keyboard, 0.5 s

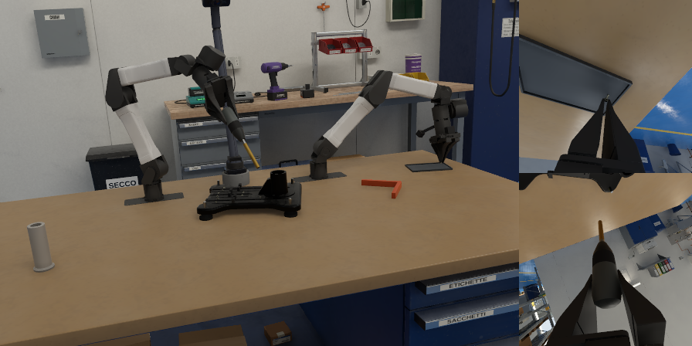R -99 208 1419, 48 48 -73, 87 -23 43, 37. L 656 464 1768, 9 95 -29, 97 -2 24, 6. Camera 1251, -2 26 97, 100 6 0

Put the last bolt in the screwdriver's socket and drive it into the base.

R> x10 L> a4 f8 e6 j1 x6
